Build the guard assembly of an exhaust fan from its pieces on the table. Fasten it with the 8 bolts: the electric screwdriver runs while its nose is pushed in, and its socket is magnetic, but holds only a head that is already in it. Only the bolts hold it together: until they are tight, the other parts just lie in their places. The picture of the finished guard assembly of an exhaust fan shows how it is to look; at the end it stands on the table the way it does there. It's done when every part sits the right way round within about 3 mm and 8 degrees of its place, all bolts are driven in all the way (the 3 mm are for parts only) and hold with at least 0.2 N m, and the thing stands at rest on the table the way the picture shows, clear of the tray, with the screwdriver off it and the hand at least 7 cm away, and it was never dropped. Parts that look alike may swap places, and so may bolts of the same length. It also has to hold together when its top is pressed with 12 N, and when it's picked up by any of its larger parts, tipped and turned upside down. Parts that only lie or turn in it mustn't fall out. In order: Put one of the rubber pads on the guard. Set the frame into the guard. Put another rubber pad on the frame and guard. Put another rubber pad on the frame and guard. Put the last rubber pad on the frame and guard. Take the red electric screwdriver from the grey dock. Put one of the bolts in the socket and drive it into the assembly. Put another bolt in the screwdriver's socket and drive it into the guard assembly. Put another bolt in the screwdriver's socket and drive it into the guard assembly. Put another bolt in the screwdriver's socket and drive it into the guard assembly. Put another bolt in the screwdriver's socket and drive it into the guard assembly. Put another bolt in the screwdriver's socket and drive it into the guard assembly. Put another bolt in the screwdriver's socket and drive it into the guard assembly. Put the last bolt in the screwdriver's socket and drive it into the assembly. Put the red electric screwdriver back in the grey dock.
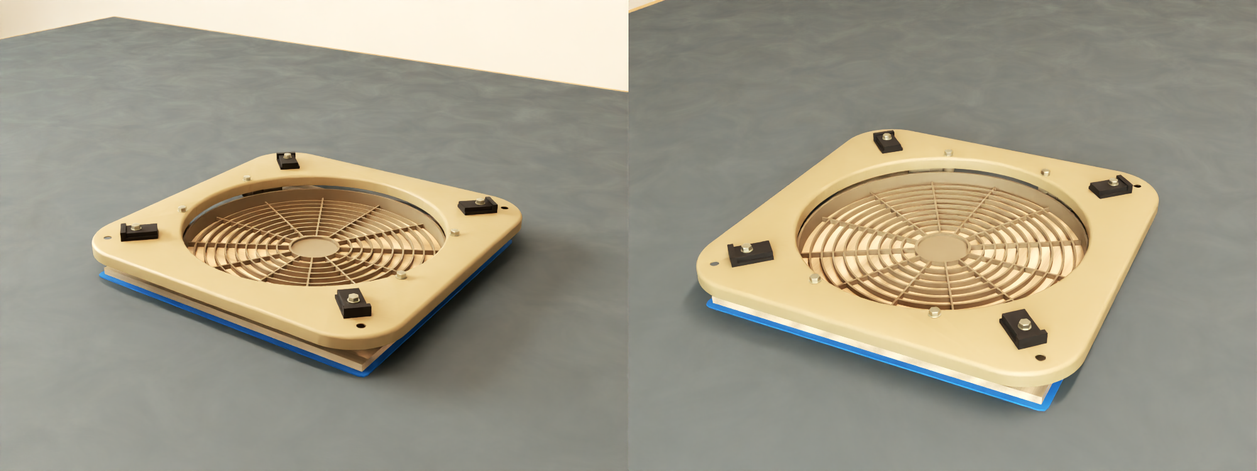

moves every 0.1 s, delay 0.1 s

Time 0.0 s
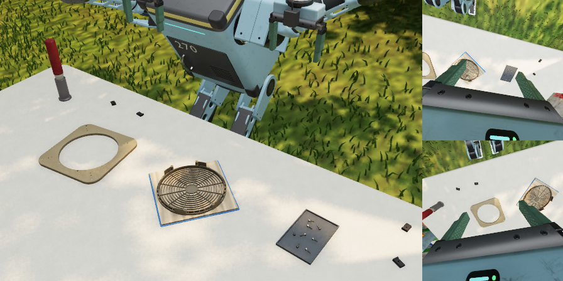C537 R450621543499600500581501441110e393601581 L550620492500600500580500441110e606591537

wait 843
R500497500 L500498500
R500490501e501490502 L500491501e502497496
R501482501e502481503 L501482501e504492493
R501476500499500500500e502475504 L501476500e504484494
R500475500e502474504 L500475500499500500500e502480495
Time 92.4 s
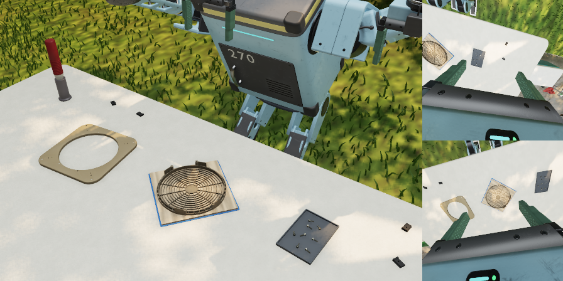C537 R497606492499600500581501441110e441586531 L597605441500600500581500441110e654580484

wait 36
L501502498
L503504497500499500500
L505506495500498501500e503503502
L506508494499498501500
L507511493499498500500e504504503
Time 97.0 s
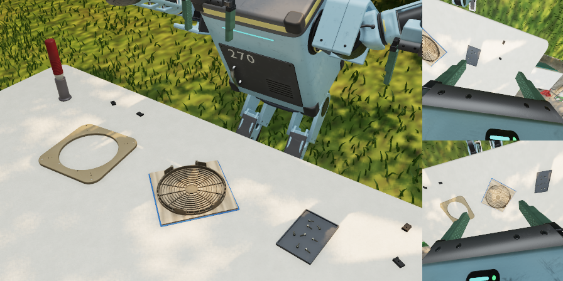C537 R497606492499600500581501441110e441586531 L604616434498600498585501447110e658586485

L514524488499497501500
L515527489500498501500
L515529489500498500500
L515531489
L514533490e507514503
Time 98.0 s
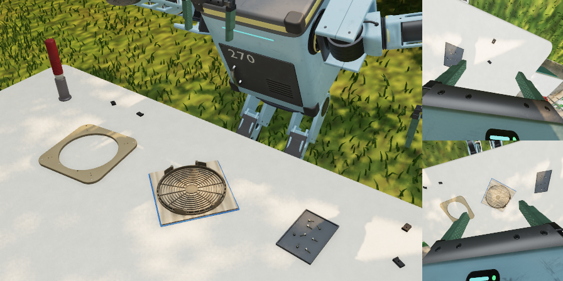C537 R497606492499600500581501441110e441586531 L619651423497600498587501451110e665602487

L507538498500503500500e504516500
L506538499500503500500e503516499
L504537500500504499500e502515498
L502536502501505499500e501515498
L501534503500505499500e501514498
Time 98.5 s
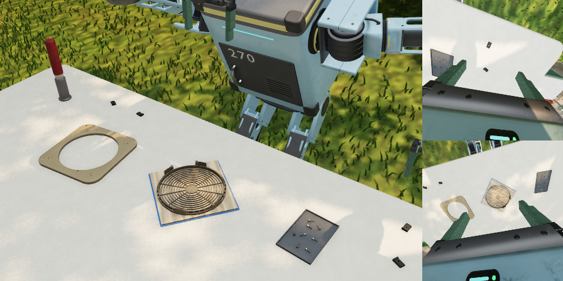C537 R497606492499600500581501441110e441586531 L622672423498600499583501445110e666610487

L500533503500505499500e501514498
L499530503500505500500e500512498
L498529505500505499500e500512498
L497526505500506499500e500511498
L496524504500506500500
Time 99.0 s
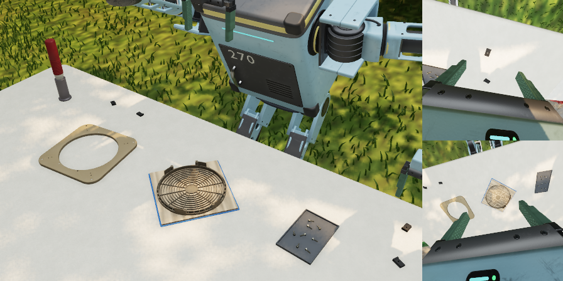C537 R497605492499600500581501442110e441586531 L622689425500600499578500437110e667617485

L497522505500505500500e500509498
L497518505500504500500
L497516504500504500500e499507498
L498515505501504500500
L497510503500503500500e500506499
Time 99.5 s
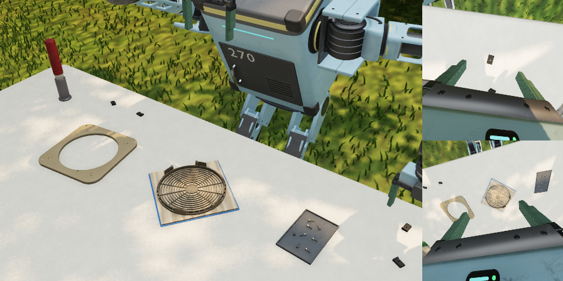C537 R497606492499600500581501441110e441586531 L620700427500600500571500430110e666621484

L498507502499502500500
L499506502500502500500
L500505502
hold
hold
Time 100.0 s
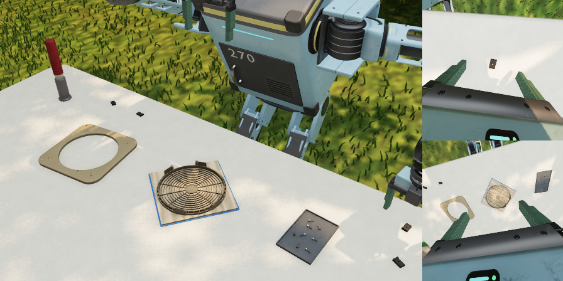C537 R497606492499600500581501441110e441586531 L619703428500600500569500427110e666622484

hold
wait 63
R499501500500500500460 L500500500500500500460
R495505500500500500460e495499505 L500503500500500500460
R490511501500500500460e489497511 L500507500500500500460
R481520502500499500460e481496519 L500510500500500500460
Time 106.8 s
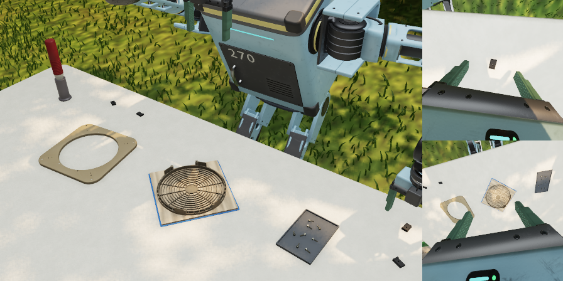C537 R495607492499600500581501441080e438585533 L619704428500600500569500428086e666622483

R473528503500498500471e476495527 L500512501500500500460
R468533502e475497529 L500512501500500500472
R467535502500499500500e475507524 L501509500
R466536503500498500500 L501506499
R465538503500498500500 L500504499
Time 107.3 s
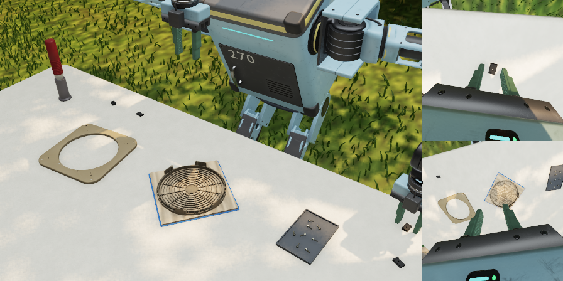C537 R480624493499600500583501444044e425588546 L620710429500600500569500428036e665623482

R465538503500498500500 L500502500
R465538503e479523519 L500501500500500500464
R466538503500499500500
R466538503500498500500
R466539503500498500500
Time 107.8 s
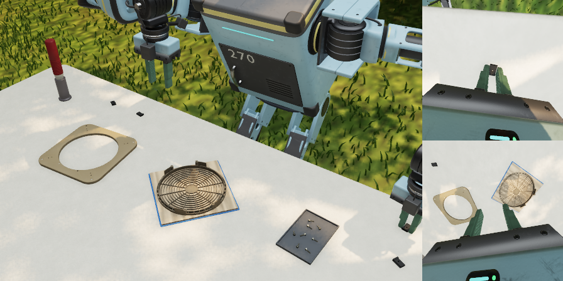C537 R461645495499600500584501446044e413602557 L620711428500600500569500428015e665622481

R465538504
R465538503500499500500
R466539502500498500500e491519518
R467540502 L500500500e500501501
R468541502499499500500e494519515
